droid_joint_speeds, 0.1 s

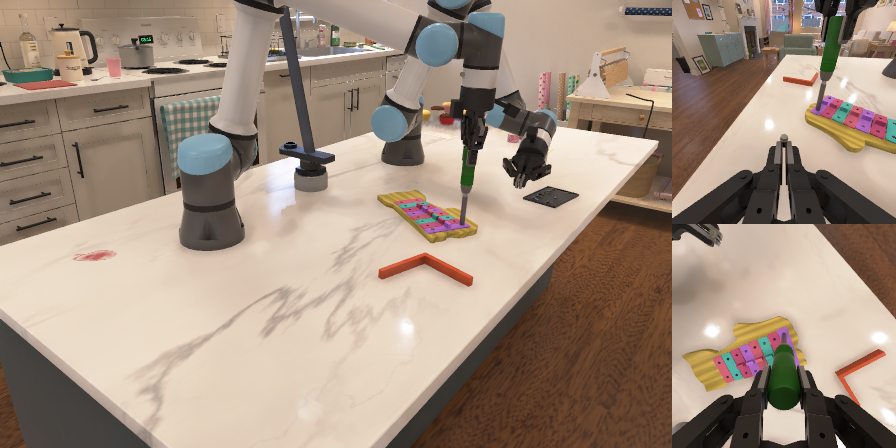R joints 29 16 94 109 90 -11, 498 -17 197, -1 -1 -100, 65 -76 0, 29. L joints -15 23 130 139 22 75, 556 184 94, 15 -92 -36, -99 -17 1, 3. Camera 979 -1115 516, -57 72 -39, 78 62 1

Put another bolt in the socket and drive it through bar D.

[0.00, 0.00, 0.00, 0.00, 0.00, 0.00, 1.00, 0.00, 0.00, 0.00, 0.00, 0.00, 0.00, 1.00]
